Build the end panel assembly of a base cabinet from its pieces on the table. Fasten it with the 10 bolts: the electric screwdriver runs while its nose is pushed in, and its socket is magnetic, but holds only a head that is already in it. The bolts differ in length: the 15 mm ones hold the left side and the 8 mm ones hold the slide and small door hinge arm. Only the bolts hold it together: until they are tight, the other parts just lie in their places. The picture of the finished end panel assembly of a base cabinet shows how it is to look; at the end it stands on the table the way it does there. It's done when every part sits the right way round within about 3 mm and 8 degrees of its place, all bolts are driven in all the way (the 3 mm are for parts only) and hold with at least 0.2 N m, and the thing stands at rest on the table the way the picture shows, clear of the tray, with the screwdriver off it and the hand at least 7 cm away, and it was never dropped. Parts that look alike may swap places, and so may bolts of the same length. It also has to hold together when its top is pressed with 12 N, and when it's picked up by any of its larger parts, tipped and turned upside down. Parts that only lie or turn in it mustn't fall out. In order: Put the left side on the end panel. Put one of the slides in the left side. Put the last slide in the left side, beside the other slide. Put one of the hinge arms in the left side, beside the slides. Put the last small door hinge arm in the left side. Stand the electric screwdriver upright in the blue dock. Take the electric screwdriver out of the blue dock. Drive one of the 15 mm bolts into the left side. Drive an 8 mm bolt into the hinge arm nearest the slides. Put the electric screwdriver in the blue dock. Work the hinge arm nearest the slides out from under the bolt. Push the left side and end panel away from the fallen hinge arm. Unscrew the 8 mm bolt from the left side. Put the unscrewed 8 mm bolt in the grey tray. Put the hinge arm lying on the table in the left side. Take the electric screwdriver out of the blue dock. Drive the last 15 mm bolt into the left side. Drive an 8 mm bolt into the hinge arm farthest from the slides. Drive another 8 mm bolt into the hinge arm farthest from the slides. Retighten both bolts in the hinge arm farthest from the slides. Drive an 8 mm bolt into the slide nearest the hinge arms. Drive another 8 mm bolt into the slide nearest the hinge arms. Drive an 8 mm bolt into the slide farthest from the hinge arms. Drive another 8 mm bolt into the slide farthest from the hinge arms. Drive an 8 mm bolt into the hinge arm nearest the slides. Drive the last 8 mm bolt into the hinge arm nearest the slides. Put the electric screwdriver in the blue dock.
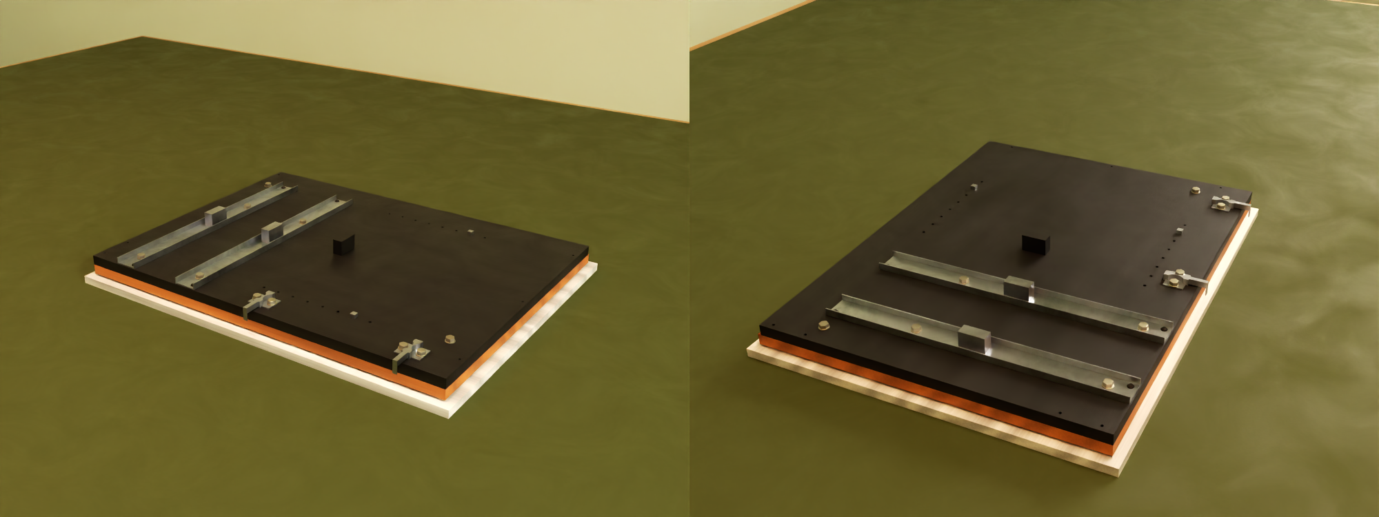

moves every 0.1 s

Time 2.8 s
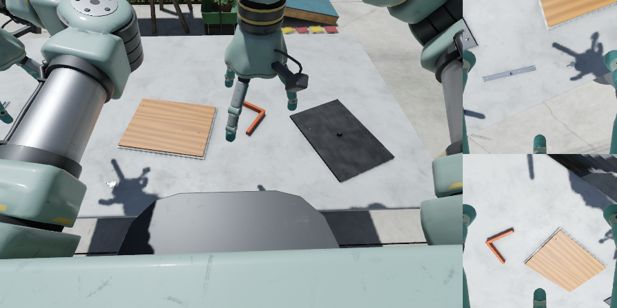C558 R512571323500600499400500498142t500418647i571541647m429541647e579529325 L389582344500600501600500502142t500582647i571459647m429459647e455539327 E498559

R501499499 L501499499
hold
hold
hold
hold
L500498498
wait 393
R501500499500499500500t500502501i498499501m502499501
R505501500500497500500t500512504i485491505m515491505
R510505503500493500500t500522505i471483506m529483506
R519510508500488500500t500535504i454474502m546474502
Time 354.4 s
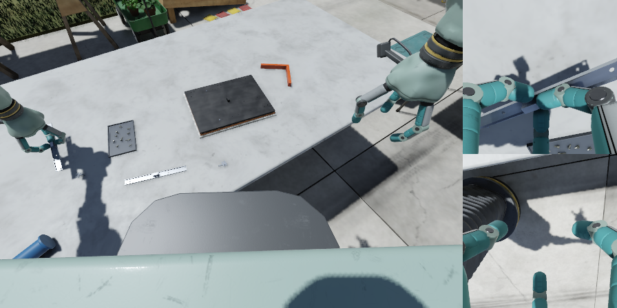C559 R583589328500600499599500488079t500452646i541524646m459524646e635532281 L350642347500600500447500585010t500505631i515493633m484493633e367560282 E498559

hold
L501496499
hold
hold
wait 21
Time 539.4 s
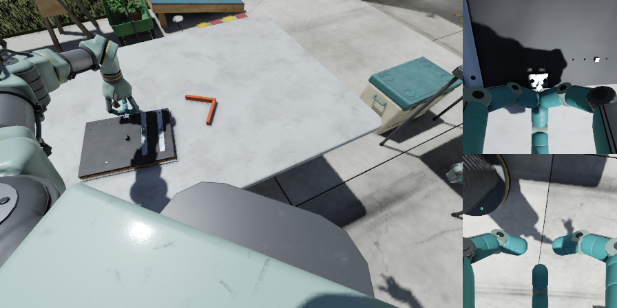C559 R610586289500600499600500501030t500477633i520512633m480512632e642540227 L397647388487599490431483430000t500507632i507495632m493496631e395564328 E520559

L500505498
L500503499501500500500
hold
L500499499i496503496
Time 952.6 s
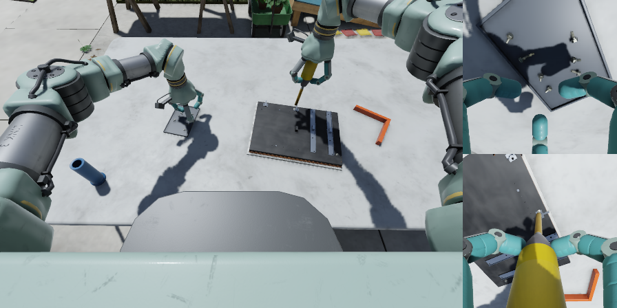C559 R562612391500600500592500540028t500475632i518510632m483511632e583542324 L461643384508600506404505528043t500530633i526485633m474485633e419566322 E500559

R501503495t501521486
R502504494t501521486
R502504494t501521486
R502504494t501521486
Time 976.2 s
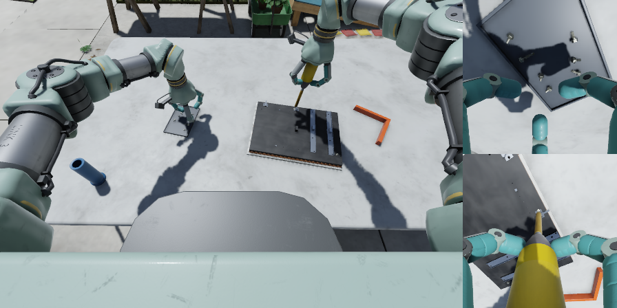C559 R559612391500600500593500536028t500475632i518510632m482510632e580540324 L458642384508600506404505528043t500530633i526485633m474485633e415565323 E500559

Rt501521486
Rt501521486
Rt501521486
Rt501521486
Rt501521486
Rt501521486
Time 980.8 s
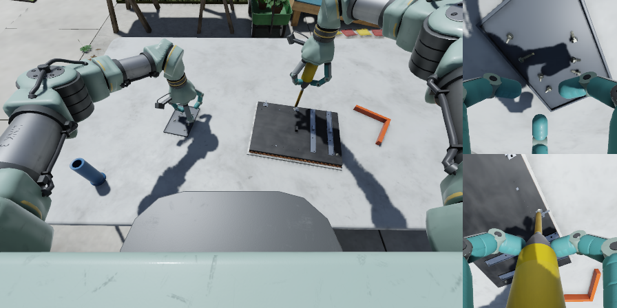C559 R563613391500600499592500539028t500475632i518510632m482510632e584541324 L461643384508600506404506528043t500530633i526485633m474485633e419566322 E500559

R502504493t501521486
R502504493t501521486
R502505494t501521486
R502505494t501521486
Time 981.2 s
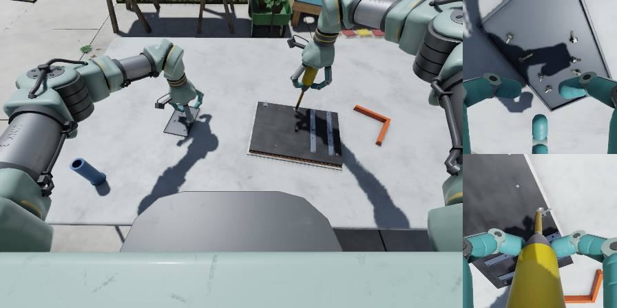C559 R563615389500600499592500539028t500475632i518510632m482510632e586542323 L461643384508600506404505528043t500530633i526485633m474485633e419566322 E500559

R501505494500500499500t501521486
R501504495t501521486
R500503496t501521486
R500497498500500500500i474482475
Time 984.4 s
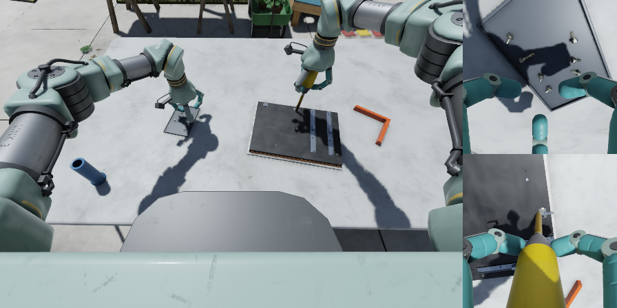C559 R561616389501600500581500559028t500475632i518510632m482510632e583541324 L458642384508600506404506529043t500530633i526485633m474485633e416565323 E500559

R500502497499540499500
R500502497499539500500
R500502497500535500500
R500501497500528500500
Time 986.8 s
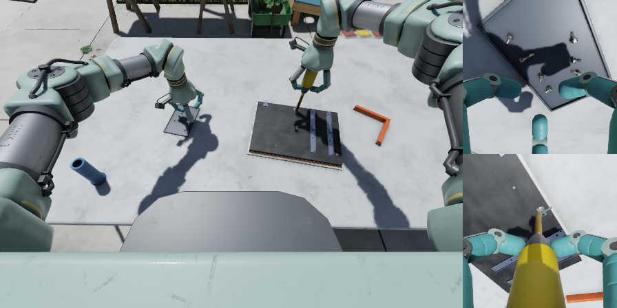C559 R560616389501600499593500536028t500475632i518510632m482510632e583542324 L458642385508600506404506528043t500530633i526485633m474485633e416565323 E500559

R500502499500427500500
R501502499500438499500
R501502499500455499500t501521486
R501502499500482499500t501521486
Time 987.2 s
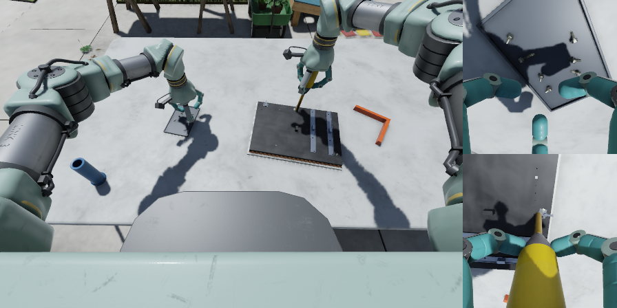C559 R561616390501600500556499583028t500475632i518510632m483510632e583541324 L458642385508600506404506528043t500530633i526485633m474485633e416565323 E500559

R501502498500507500500
R501502498500525500500t501521486
R501502497500534500500t501520487
R501502497500538500500t501521487
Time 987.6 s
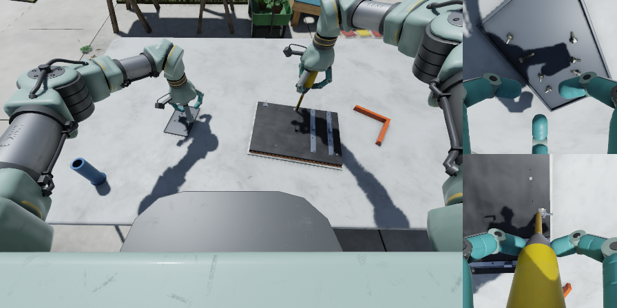C559 R561616390501600500573500568028t500475632i518510632m482510632e583541324 L458642385508600506404506528043t500530633i526485633m474485633e416565323 E500559

R501502497500539500500
R501503497500540500500
R500503497500540499500t501520487i473482474
R500503497499535499500t501521487i474482475
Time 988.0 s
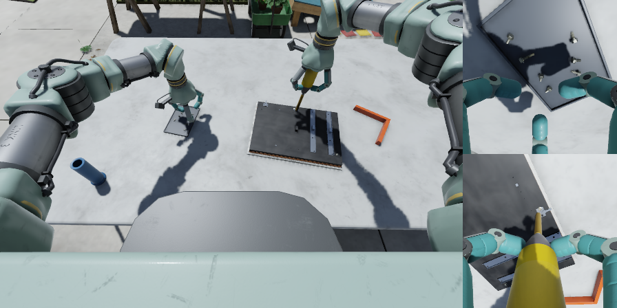C559 R561616390501600499594500533028t500475632i518510632m482510632e583542324 L458642385508600506404506528043t500530633i526485633m474485633e416565323 E500559

R500503497500529499500
R500502498500520500500t501521487
hold
hold
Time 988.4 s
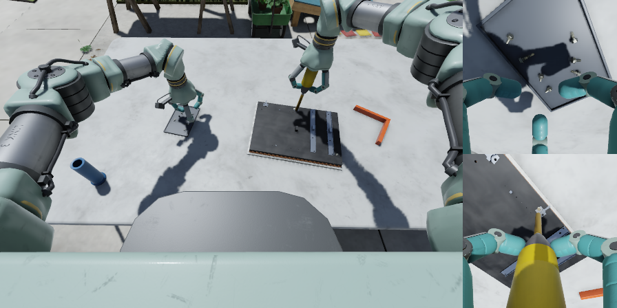C559 R560616390501600499599500513028t500475632i518510632m482510632e583542324 L458642385508600506404506528043t500530633i526485633m474485633e416565323 E500559

Rt501521487
Rt501521487
Rt501521487m522488482
Rt501521487i475483476
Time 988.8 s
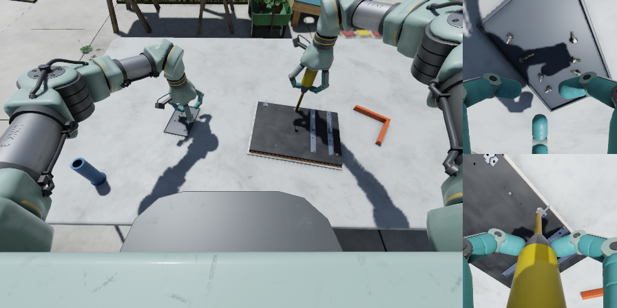C559 R560616390501600499599499511028t500475632i518510632m483510632e583542324 L458642385508600506404506529043t500530633i526485633m474485633e416565323 E500559

Ri475483477
hold
Ri475483476
R500503497
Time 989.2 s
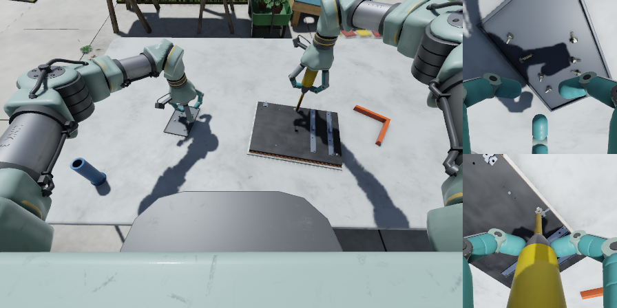C559 R561616390501600499599499511028t500475632i518510632m483511632e583542324 L458642385508600506404506529043t500530633i526485633m474485633e416565323 E500559

Rm522487482
hold
Rt501521486i474482475
Rt501521486i475482475
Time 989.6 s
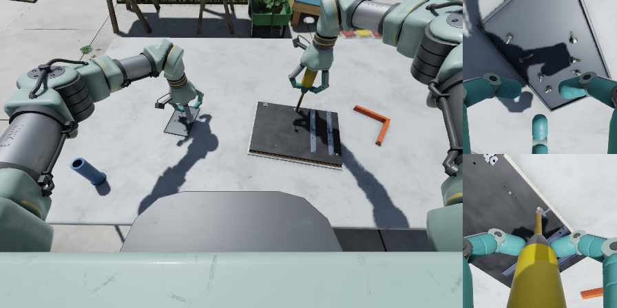C559 R560616390501600499599499511028t500475632i518510632m482510632e583542324 L458642385508600506404506528043t500530633i526485633m474485633e416565323 E500559

hold
Ri475483476
Rt501521487
hold
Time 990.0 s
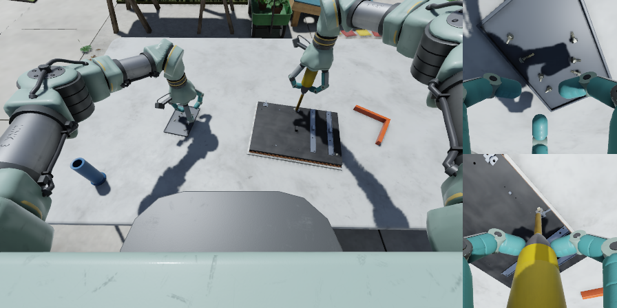C559 R560616390501600499599499511028t500475632i518510632m483510632e582542324 L458642385508600506404506528043t500530633i526485633m474485633e416565323 E500559

hold
Rt501521486i474482475
Rt501521486i475482475
Ri475483476
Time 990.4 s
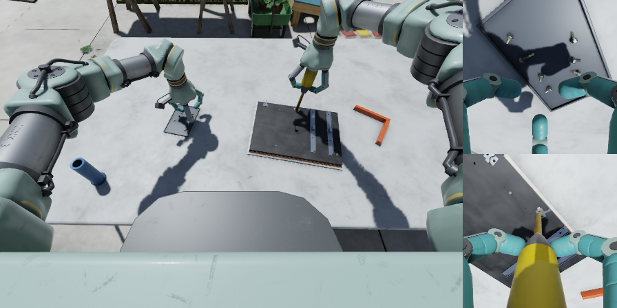C559 R560616390501600499599499511028t500475631i518510632m483510632e583542324 L458642385508600506404506528043t500530633i526485633m474485633e416565323 E500559

hold
hold
Ri475482475
Ri474482475
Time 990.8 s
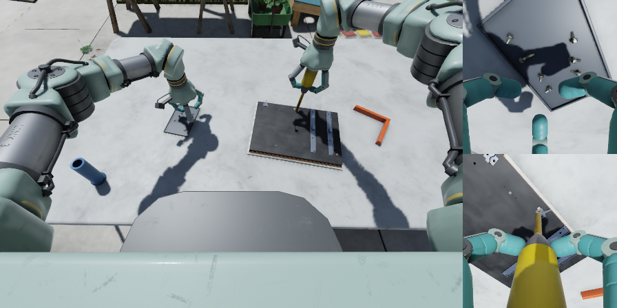C559 R560616390501600499599499511028t500475631i518510632m483510632e583542324 L458642385508600506404506529043t500530633i526485633m474485633e416565323 E500559

Ri475482476
Ri475483476
Rt501521487i475482475
hold
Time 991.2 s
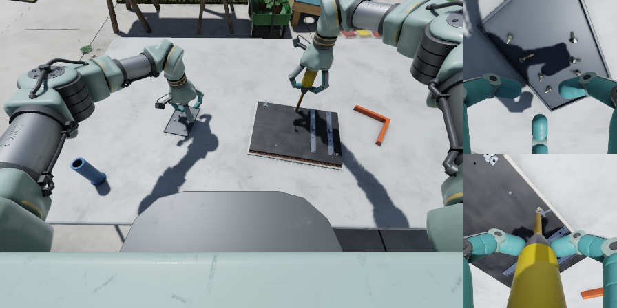C559 R560616390501600499599499511028t500475632i518510632m483510632e583542324 L458642385508600506404506528043t500530633i526485633m474485633e416565323 E500559

hold
hold
Rt501521486i475483476
Rt501521486
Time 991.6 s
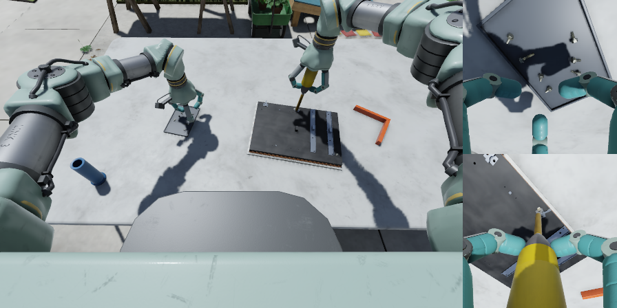C559 R560616390501600499599499511028t500475632i518510632m483510632e583542324 L458642385508600506404506528043t500530633i526485633m474485633e416565323 E500559

Rt501521486
Rt501521486
Rt501521486i475482475
Rt501521486
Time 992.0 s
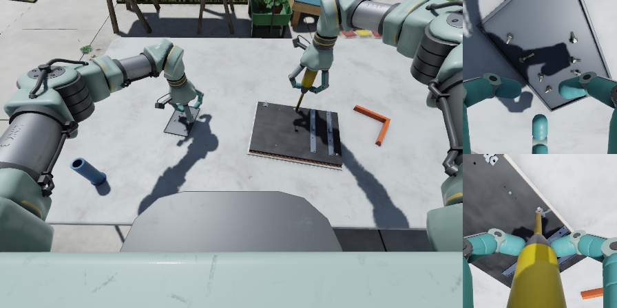C559 R560616390501600499599499511028t500475632i518510632m483510632e583542324 L458642385508600506404506528043t500530633i526485633m474485633e416565323 E500559

Rt501521486
Rt501521487i475483476
Rt501521486
Rt501521486
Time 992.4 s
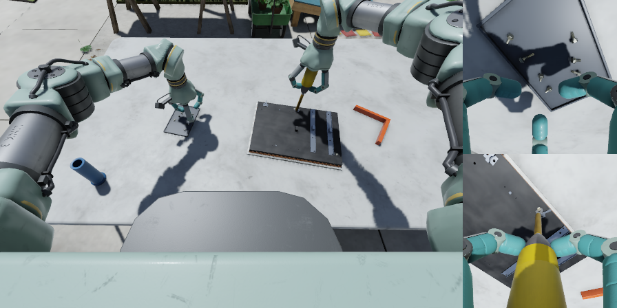C559 R560616390501600499599499511028t500475632i518510632m483510632e583542324 L458642385508600506404506528043t500530633i526485633m474485633e416565323 E500559

Rt501521486
Rt501521486
Rt501521486
Rt501521486
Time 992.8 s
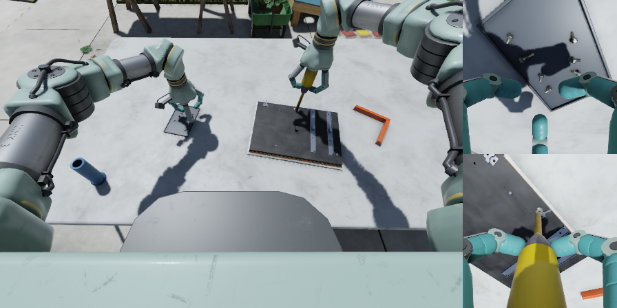C559 R560616390501600499599499511028t500475632i518510632m483510632e583542324 L458642385508600506404506528043t500530633i526485633m474485633e416565323 E500559

R500497497t501521486
R500484498t501521486
R500477498t501521486
R500477498t501521486
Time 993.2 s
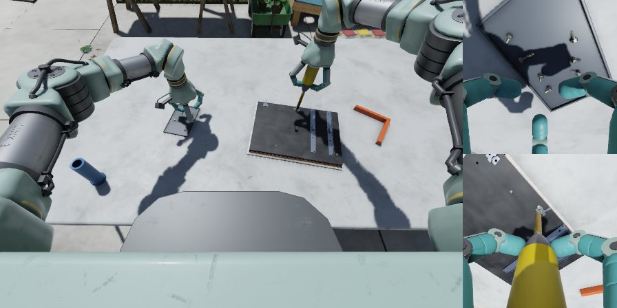C559 R560613389501600499599499512028t500475632i518510632m483510632e583540323 L458642384508600506404506528043t500530633i526485633m474485633e416565323 E500559

R500481498t501521486
R500488497t501521486
Rt501521486
Rt501521486
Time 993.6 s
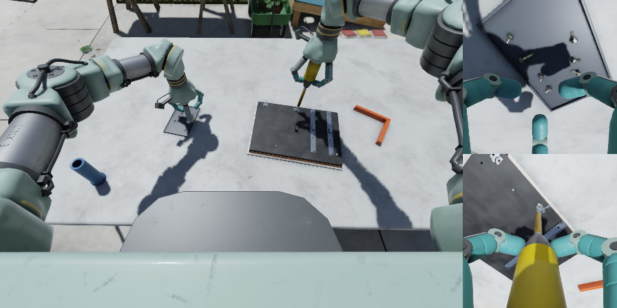C559 R561609389501600499599499512028t500475632i518510632m483510632e583538323 L458642384508600506404505528043t500530633i526485633m474485633e415565323 E500559

Rt501521486
Rt501521486
Rt501521486
Rt501521486
Rt501521486
Rt501521486
Rt501521486
Rt501521486
Rt501521486
Rt501521486
Rt501521486
Rt501521486
Rt501521486
Rt501521486
Rt501521486
Rt501521486
Rt501521486
Rt501521486
Rt501521486
Rt501521486
Rt501521486
Rt501521486
Rt501521486
Rt501521486
Rt501521486
Rt501521486
Rt501521486
Rt501521486
Rt501521486
Rt501521486
Rt501521486
Rt501521486i474483475
Rt501521486
Rt501521486
Rt501521486
Rt501521486
Rt501521486
Rt501521486
Rt501521486
Rt501521486i475483475
Rt501521486
Rt501521486
Rt501521486
Rt501521486
Rt501521486
Rt501521486
Rt501521486
Rt501521486
Rt501521486
Rt501521486
Rt501521486
Rt501521486
Rt501521486
Rt501521486
Rt501521486
hold
hold
hold
hold
hold
hold
hold
hold
hold
hold
hold
hold
Rt501521486m522487483
Rt501521486
Rt501521486
Rt501521486
Rt501521486
Rt501521486
Rt501521486
Rt501521486
Rt501521486
Rt501521486
Rt501521486
Rt501521486
Rt501521486
Rt501521486
Rt501521486
Rt501521486
Rt501521486
Rt501521486
Rt501521486
Rt501521486
Rt501521486
Rt501521486
Rt501521486
Rt501521486
Rt501521486
Rt501521486
Rt501521486
Rt501521486
Rt501521486
Rt501521486
Rt501521486
Rt501521486
Rt501521486
Rt501521486
Rt501521486
Rt501521486
Rt501521486
Rt501521486
Rt501521486
Rt501521486
Rt501521486
Rt501521486
Rt501521486
Rt501521486
Rt501521486
Rt501521486
Rt501521486
Rt501521486
Rt501521486
Rt501521486
Rt501521486
Rt501521486
Rt501521486
Rt501521486
Rt501521486
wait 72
Rt501521485
Rt501521485
hold
Rm522488483
hold
hold
Rt501521486i475483476
Rt501521486
hold
Rt501521485
Rt501521485i475483475
Rt501521485
hold
hold
hold
hold
hold
hold
hold
hold
hold
hold
hold
hold
hold
hold
hold
hold
hold
Rm522487483
hold
hold
hold
hold
hold
hold
hold
hold
hold
hold
hold
hold
hold
hold
hold
hold
hold
hold
hold
hold
hold
R499500498
R499502499
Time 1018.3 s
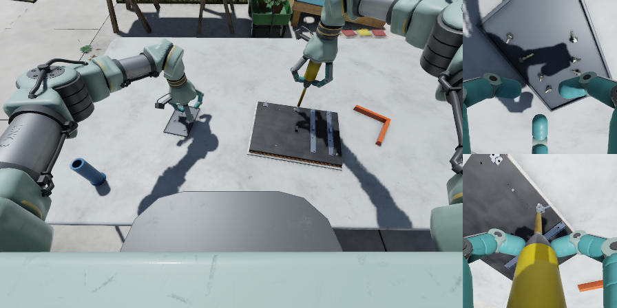C559 R564611389501600499599499512028t500475632i518510632m483510632e586539323 L461643384508600506404505528043t500530633i526485633m474485633e419566322 E500559

R498505500
R498505500
R497506500
R498505500
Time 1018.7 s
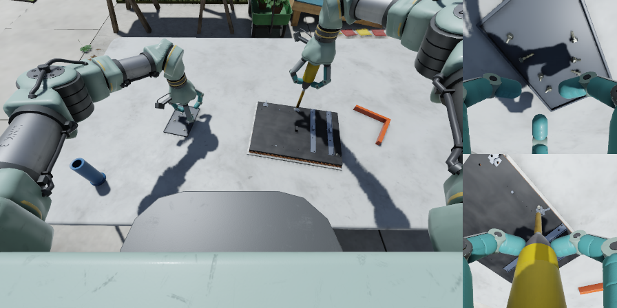C559 R563613389501600499599499512028t500475632i518510632m483510632e585541323 L461643384508600506404505528043t500530633i526485633m474485633e419566322 E500559

R498505500
R498505500
R498505500
R498505499
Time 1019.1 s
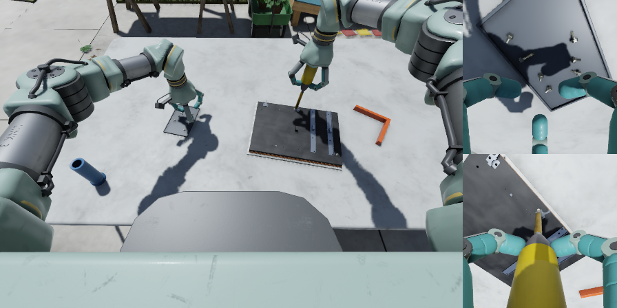C559 R563615390501600499599499512028t500475632i518510632m483510632e584542324 L461643384508600506404505528043t500530633i526485633m474485633e419566322 E500559

R498503499
R499502498
R500497497i474483475
R500497497t501521486
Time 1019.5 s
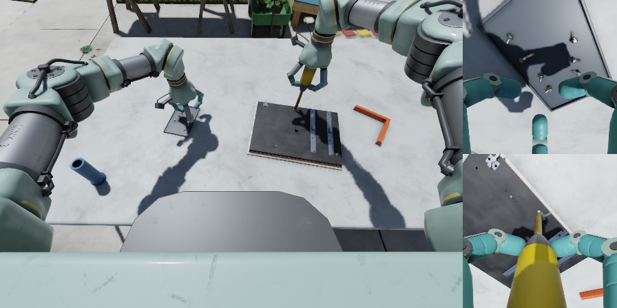C559 R559615391501600499599499512028t500475632i518510632m482510632e580542325 L458642384508600506404505528043t500530633i526485633m474485633e416565323 E500559

Rt501521486i475483476
hold
Ri474483475
hold
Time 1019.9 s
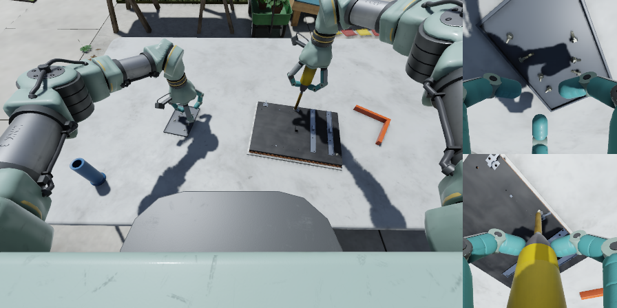C559 R562616390501600499599499512028t500475632i518510632m482510632e584543324 L461643384508600506404506528043t500530633i526485633m474485633e419566322 E500559

hold
Ri475483475
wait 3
R500498498
R501498498
hold
R502497497
hold
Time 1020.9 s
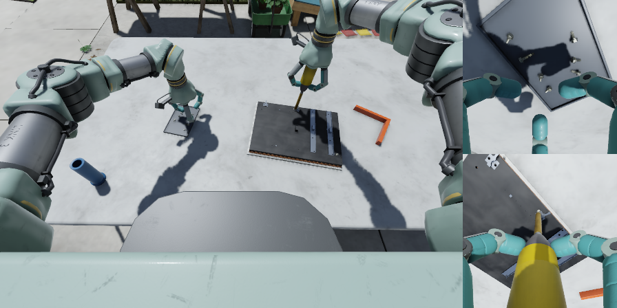C559 R560615391501600499599500512028t500475632i518510632m482510632e580542324 L458642384508600506404506528043t500530633i526485633m474485633e415565323 E500559

hold
R501497497
R501498497
R501498496
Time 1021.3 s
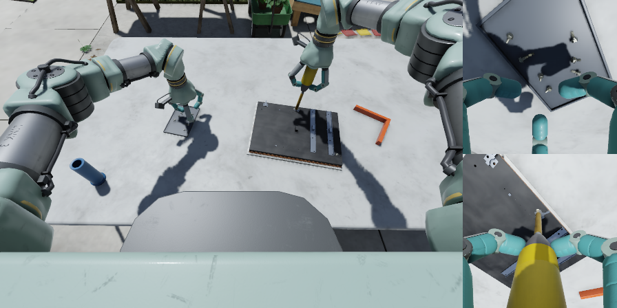C559 R563616390501600499599499512028t500475632i518510632m482510632e584543324 L461643384508600506404505528043t500530633i526485633m474485633e419566322 E500559

R501498496
hold
hold
hold
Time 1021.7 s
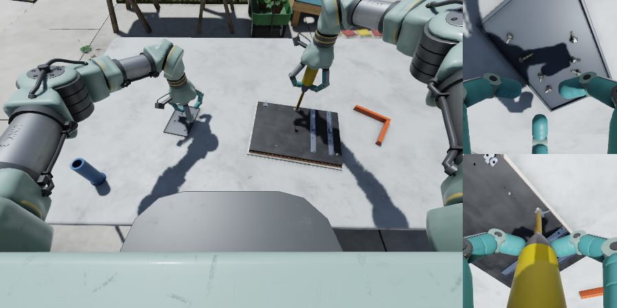C559 R560615390501600499599499512028t500475632i518510632m482510632e582541324 L458642384508600506404505528043t500530633i526485633m474485633e415565323 E500559

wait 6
R500497498
R499497499
R499494499
R499491498
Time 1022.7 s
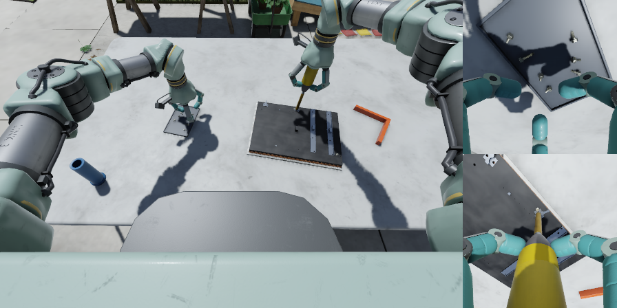C559 R560615390501600499599500512028t500475632i518510632m482510632e581541324 L458642384508600506404505528043t500530633i526485633m474485633e415565323 E500559

R499486497
R499482495
R500479494
R501479494
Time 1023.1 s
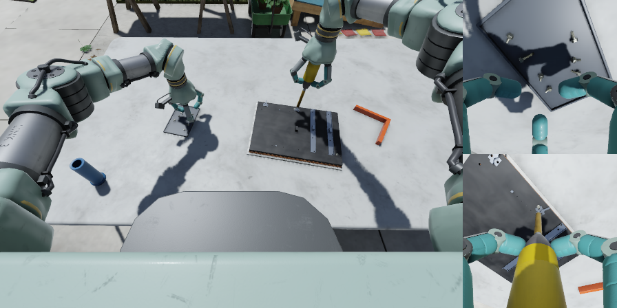C559 R564611389501600499599499512028t500475632i518510632m482510632e586540323 L461643384508600506404505528043t500530633i526485633m474485633e419566322 E500559

R502483494
hold
hold
hold
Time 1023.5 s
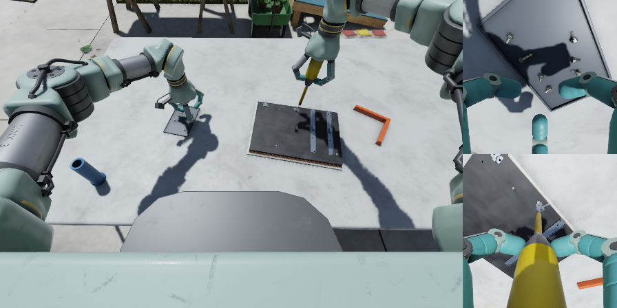C559 R561607389501600499599499512028t500475632i518510632m482510632e584536323 L458642384508600506404505528043t500530633i526485633m474485633e415565323 E500559

R499497498
hold
hold
hold
hold
hold
hold
hold
hold
hold
hold
hold
hold
hold
hold
hold
hold
hold
hold
hold
hold
hold
hold
hold
hold
hold
hold
hold
hold
hold
hold
hold
hold
hold
hold
hold
hold
hold
hold
Ri475482475
hold
hold
hold
Rm522488483
hold
hold
Ri475483476
hold
hold
Ri475482475
hold
hold
Ri475483476
hold
hold
Ri475483475
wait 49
Ri475483476
hold
hold
Ri474483475
hold
hold
Ri475483476
hold
hold
Ri474483475
hold
hold
Ri475483476
hold
hold
Ri474483475
hold
hold
Ri475483476
hold
hold
Ri474483475
hold
hold
Ri475483476
hold
hold
Ri474483475
hold
hold
Ri475483476
hold
hold
R499500499i474483475
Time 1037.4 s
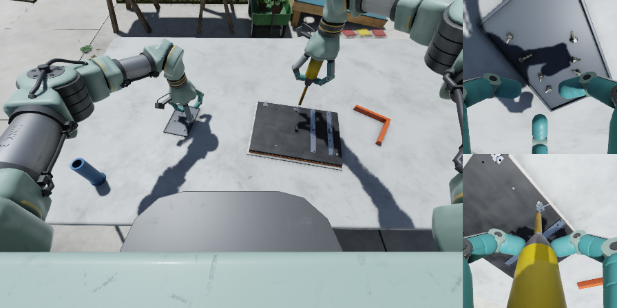C559 R564609388501600499599499512028t500475632i518510632m483511632e587538322 L461643384508600506404505528043t500530633i526485633m474485633e419566322 E500559

R498505500
R497510501
R496514502i475483476
R496514502
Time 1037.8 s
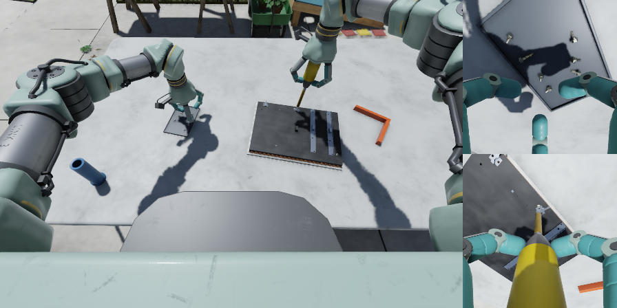C559 R560610390501600499599500512028t500475632i518510632m483511632e582538323 L458642384508600506404505528043t500530633i526485633m474485633e415565323 E500559

R496514502
R497510501i474483475
R498506500501500500500m522487482
R499503499
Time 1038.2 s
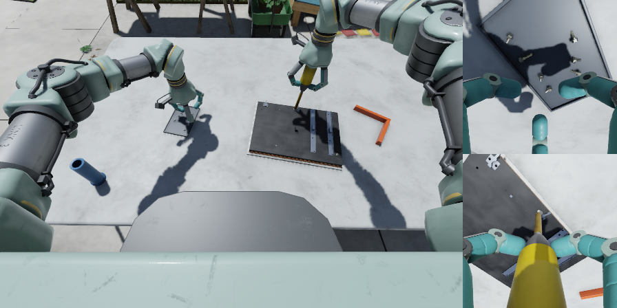C559 R562616390501600499599500512028t500475632i518510632m482511632e583543324 L461643384508600506404505528043t500530633i526485633m474485633e419566322 E500559

hold
hold
hold
hold
